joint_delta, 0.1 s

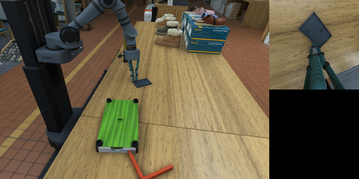R joints 28 -51 44 111 -40 30 11, 564 2 18, 13 -20 -97, 54 -81 24, 17. Torso joints 704. Base. Camera 695 -981 610, -11 82 -57, 99 14 2

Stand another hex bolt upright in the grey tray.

R500504501497500501494500
